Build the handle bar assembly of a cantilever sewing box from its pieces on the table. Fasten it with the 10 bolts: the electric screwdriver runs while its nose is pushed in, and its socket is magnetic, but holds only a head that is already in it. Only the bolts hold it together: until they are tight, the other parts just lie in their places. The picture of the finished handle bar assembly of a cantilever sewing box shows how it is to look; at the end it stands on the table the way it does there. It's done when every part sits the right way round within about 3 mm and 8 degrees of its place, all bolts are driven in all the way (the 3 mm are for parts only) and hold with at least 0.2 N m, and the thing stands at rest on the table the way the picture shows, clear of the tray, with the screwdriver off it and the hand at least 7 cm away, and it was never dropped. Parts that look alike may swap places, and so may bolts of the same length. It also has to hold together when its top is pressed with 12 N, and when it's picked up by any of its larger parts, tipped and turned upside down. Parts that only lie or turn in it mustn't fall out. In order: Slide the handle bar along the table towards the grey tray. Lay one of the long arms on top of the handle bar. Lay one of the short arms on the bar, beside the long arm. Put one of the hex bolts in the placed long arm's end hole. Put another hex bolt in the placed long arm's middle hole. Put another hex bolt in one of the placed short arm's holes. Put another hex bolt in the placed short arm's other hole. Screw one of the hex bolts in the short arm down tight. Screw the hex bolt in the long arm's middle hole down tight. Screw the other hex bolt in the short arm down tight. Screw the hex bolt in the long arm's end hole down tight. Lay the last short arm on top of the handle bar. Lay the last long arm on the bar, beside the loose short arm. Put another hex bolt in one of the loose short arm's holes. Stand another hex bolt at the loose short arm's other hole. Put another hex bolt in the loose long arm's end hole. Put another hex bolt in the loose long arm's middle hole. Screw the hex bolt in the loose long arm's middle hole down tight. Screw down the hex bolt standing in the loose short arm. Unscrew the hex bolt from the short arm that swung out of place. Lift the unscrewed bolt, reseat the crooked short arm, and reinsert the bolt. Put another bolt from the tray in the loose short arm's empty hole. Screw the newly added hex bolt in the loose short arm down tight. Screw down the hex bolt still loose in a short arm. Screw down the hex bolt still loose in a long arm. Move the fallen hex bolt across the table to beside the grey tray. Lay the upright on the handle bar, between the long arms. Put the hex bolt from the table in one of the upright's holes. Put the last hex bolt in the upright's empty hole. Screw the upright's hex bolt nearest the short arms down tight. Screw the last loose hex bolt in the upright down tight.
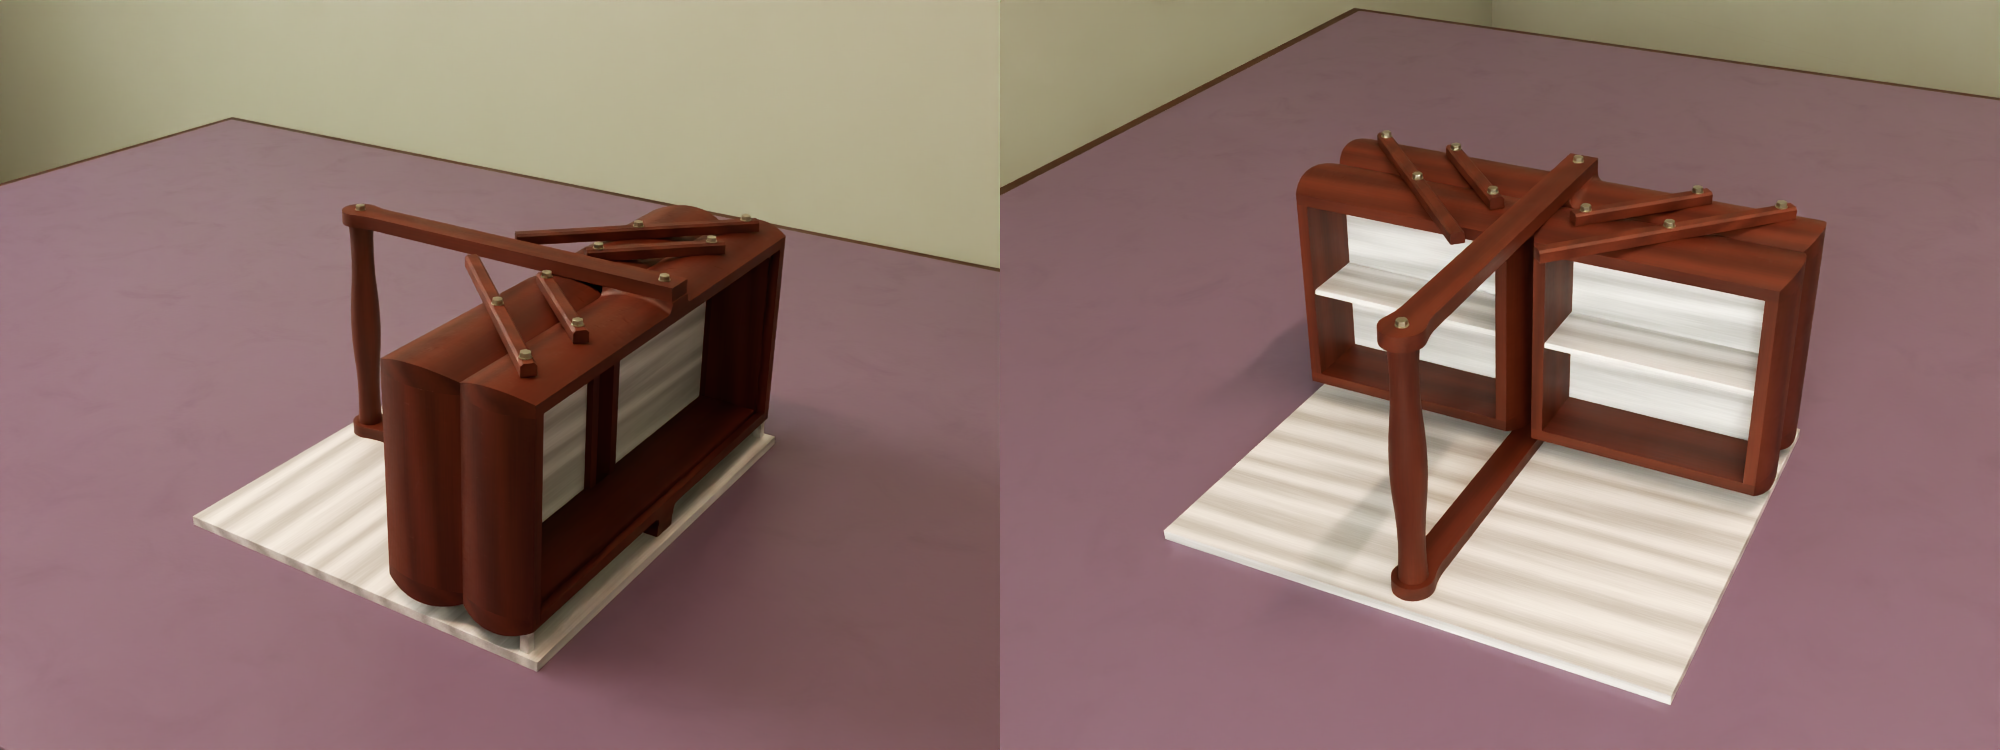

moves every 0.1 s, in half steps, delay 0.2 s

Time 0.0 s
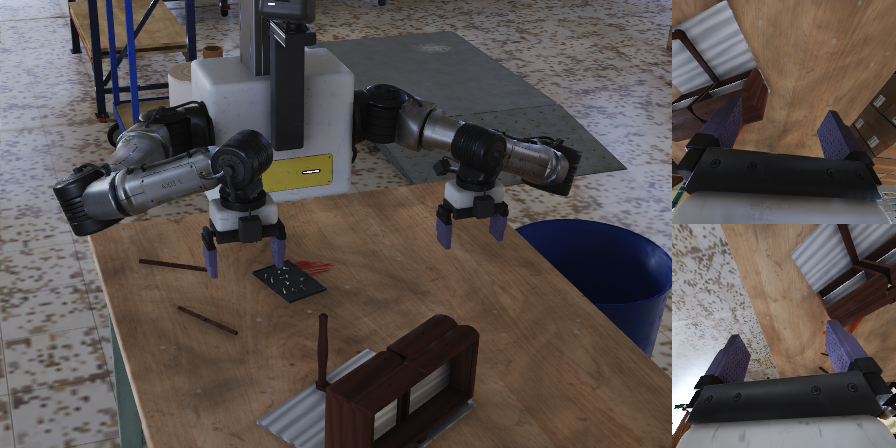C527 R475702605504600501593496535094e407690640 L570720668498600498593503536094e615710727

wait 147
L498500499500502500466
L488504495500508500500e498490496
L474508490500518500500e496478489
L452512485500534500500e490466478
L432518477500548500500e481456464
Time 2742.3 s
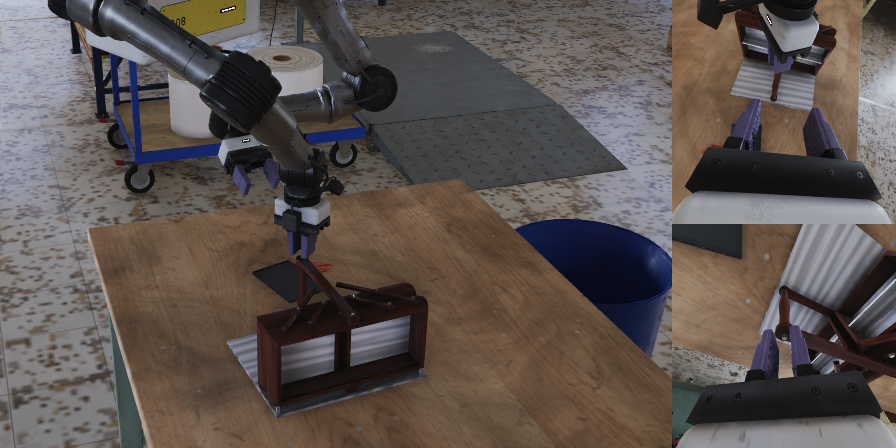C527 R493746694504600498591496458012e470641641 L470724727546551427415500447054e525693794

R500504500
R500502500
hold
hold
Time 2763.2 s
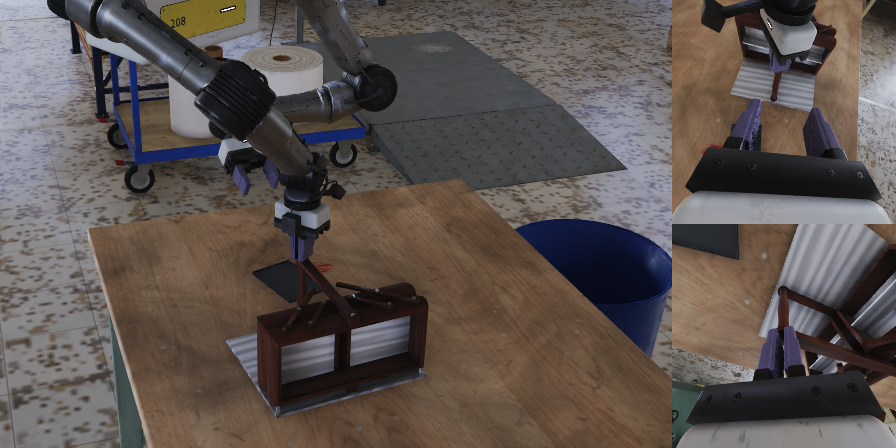C527 R493747693503600497587496450006e467645640 L470724726546551427415500447054e525693794

hold
hold
hold
hold
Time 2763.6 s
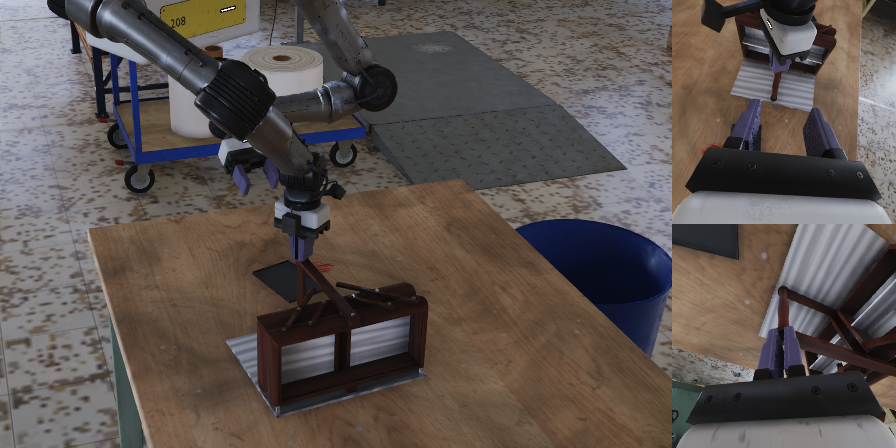C527 R493747693503600497587496450006e467645640 L470724726546551427415500447054e525693794

hold
hold
hold
hold
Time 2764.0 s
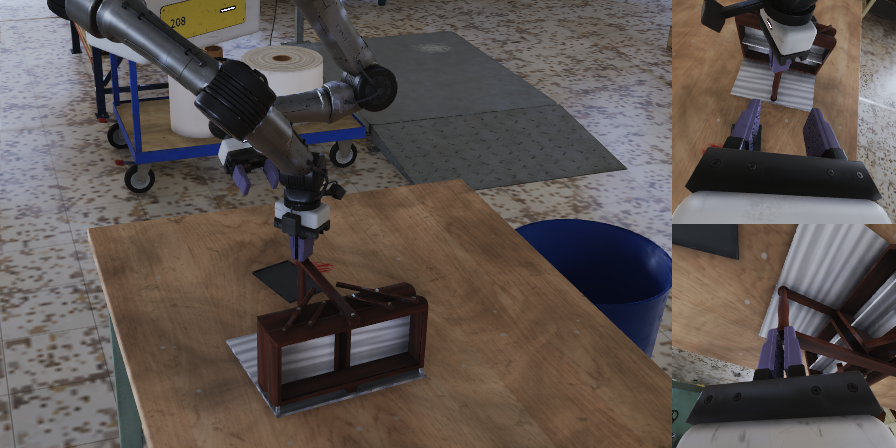C527 R493747693503600497587496450006e467645640 L470724726545551427415500447054e525693794

hold
hold
hold
hold
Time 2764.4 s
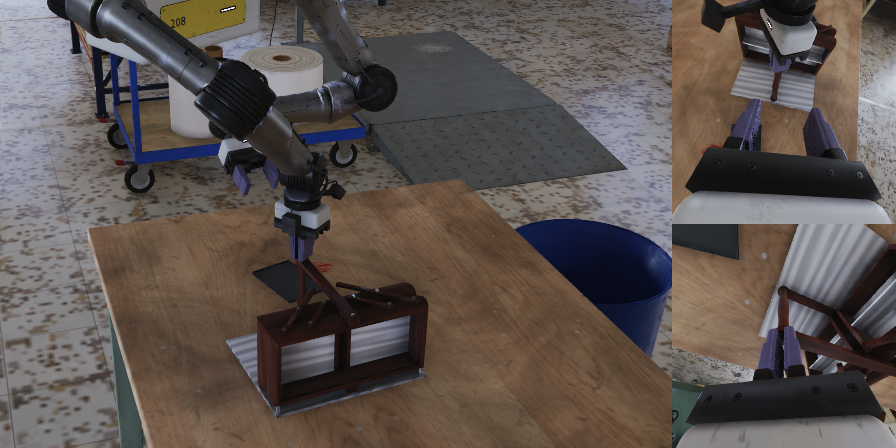C527 R493747693503600497587496450006e467645640 L470724726545551427415500447054e525693794

hold
hold
hold
hold
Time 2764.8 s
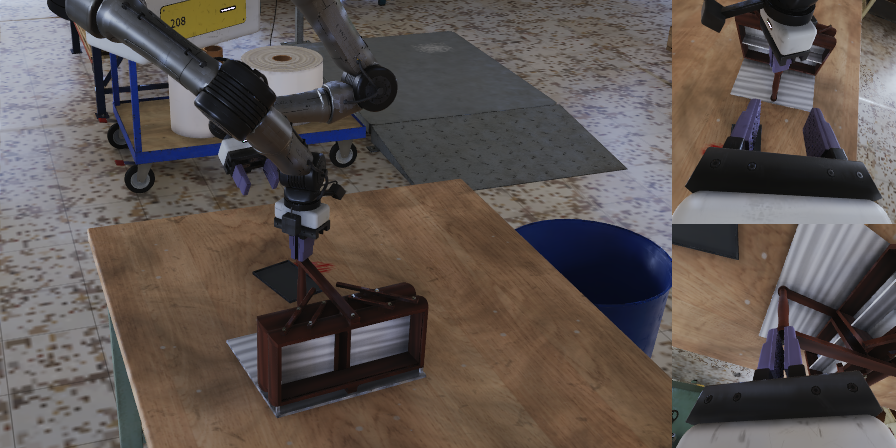C527 R493747693503600497587496450006e467645640 L470724726546551427415500447054e525693794

hold
hold
hold
hold
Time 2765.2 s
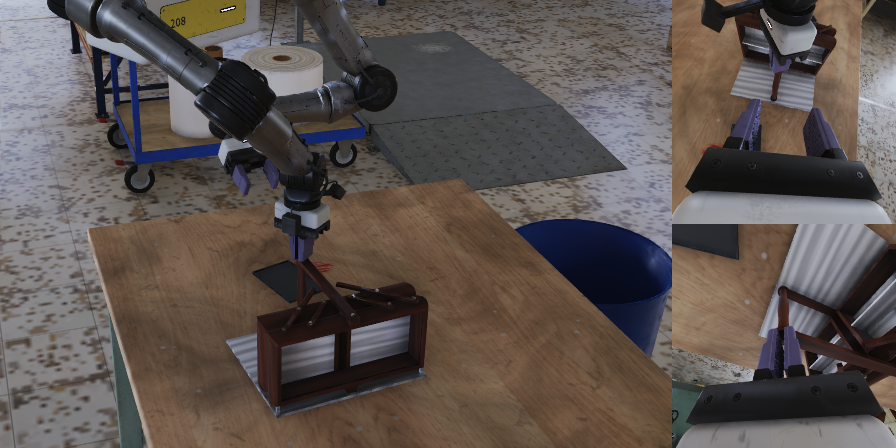C527 R493747693503600497587496450006e467645640 L470724726546551427415500447054e525693794

hold
hold
hold
hold
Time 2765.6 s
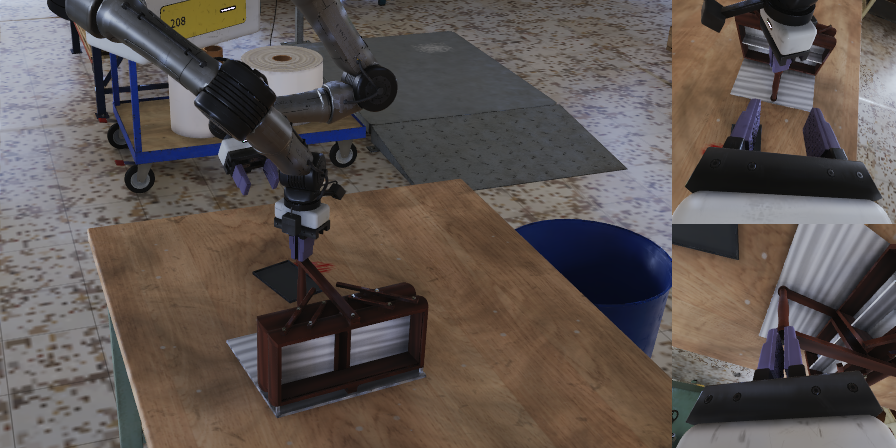C527 R493747693503600497587496450006e467645640 L470724726546551427415500447054e525693794

hold
hold
hold
hold
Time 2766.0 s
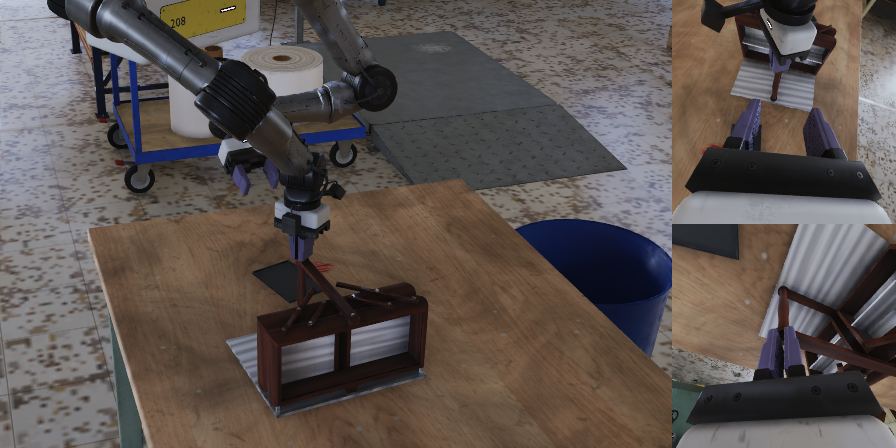C527 R493747693503600497587496450006e467645640 L470724726545551427415500447054e525693794

R500498503
hold
R500500503
hold
